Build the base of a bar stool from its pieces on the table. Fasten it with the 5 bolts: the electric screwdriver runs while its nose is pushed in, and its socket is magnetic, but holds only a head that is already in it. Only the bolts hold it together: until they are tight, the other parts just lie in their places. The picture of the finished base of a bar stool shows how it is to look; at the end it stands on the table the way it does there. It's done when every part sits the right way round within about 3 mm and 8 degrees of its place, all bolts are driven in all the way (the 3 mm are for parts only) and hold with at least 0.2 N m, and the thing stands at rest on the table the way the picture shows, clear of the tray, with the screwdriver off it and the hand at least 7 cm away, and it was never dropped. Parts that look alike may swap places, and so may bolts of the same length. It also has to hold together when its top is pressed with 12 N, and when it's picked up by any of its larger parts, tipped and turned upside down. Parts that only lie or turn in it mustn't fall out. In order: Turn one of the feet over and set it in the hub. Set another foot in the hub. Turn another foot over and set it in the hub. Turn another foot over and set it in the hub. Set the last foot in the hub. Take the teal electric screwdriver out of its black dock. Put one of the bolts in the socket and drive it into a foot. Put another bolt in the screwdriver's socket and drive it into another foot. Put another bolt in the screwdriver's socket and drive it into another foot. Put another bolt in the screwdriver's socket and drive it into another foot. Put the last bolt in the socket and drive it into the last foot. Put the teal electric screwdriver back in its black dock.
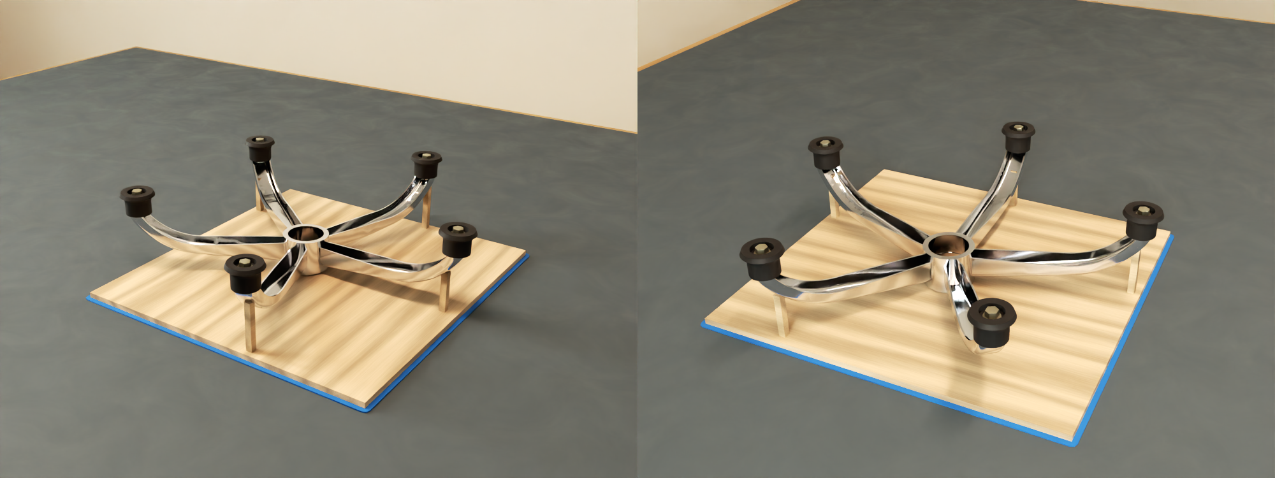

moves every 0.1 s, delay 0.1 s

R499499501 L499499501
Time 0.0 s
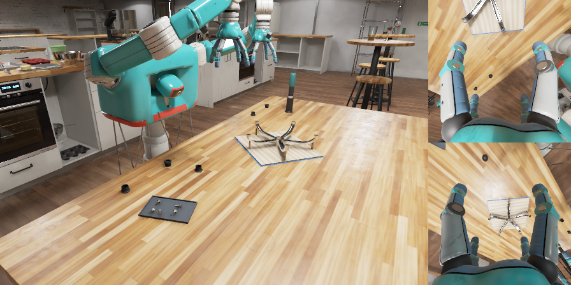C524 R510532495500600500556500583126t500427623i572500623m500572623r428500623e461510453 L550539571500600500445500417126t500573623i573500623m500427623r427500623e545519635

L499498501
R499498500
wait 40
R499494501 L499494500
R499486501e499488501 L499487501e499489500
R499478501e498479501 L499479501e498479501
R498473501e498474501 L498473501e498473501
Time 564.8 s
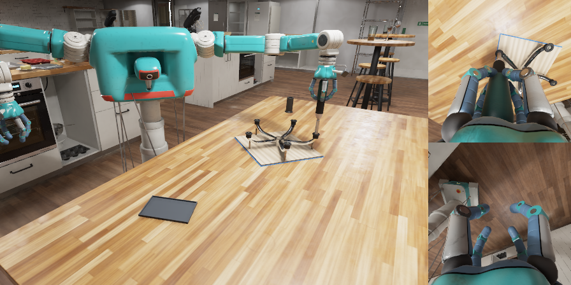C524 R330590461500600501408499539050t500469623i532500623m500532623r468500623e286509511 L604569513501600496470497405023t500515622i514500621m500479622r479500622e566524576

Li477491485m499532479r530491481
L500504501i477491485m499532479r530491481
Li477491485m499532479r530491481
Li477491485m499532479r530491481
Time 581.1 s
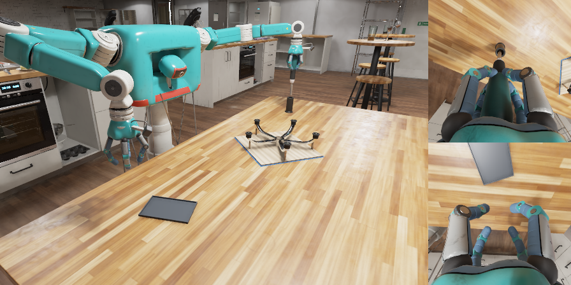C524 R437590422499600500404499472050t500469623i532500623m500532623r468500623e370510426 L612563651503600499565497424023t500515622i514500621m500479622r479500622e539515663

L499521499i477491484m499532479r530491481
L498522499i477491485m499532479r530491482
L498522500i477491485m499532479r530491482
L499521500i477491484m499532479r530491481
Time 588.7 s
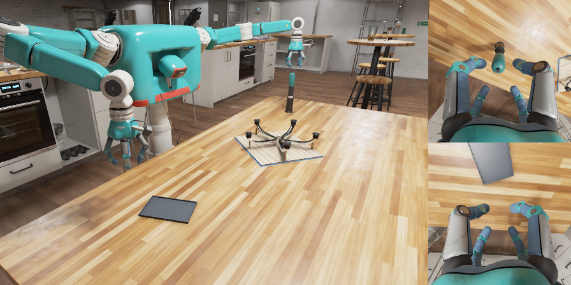C524 R437590422499600500404499472050t500469623i532500623m500532623r468500623e370510426 L611557650503600499565497424062t500538623i538500623m500462623r462500623e538513662

hold
hold
hold
hold
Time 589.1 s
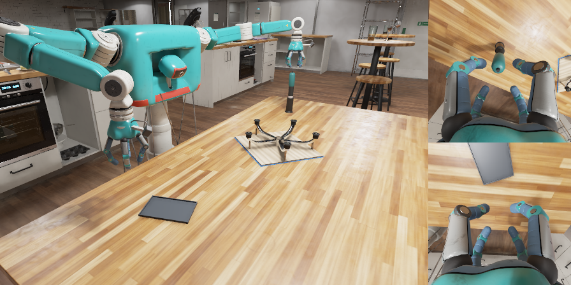C524 R437590422499600500404499472050t500469623i532500623m500532623r468500623e370510426 L611557650503600499565497424062t500538623i538500623m500462623r462500623e538513662

hold
hold
hold
hold
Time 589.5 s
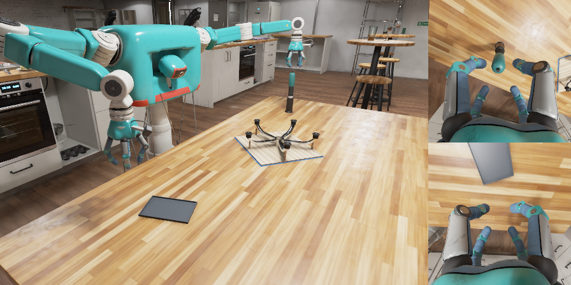C524 R437590422499600500404499472050t500469623i532500623m500532623r468500623e370510426 L611557650503600499565497424062t500538623i538500623m500462623r462500623e538513662

hold
hold
hold
hold
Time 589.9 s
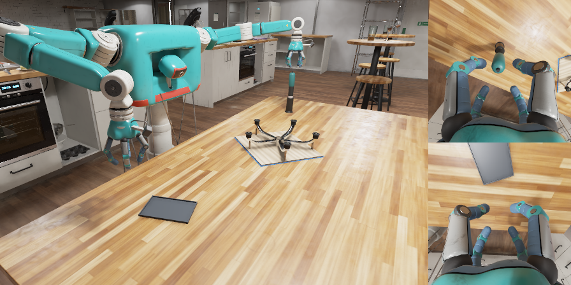C524 R437590422499600500404499472050t500469623i532500623m500532623r468500623e370510426 L611557650503600499565497424062t500538623i538500623m500462623r462500623e538513662

hold
hold
hold
hold
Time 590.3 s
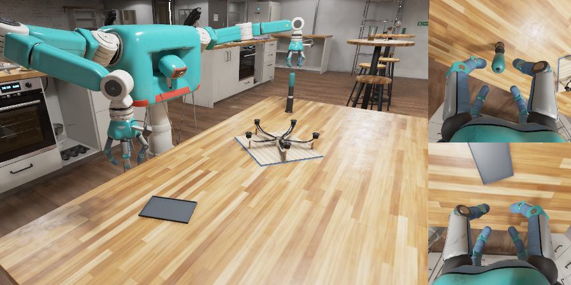C524 R437590422499600500404499472050t500469623i532500623m500532623r468500623e370510426 L611557650503600499565497424062t500538623i538500623m500462623r462500623e538513662

hold
hold
hold
hold
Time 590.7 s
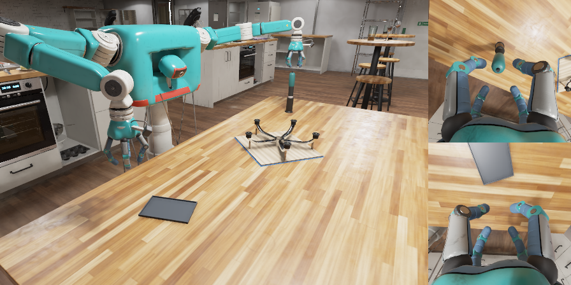C524 R437590422499600500404499472050t500469623i532500623m500532623r468500623e370510426 L611557650503600499565497424062t500538623i538500623m500462623r462500623e538513662

hold
hold
hold
hold
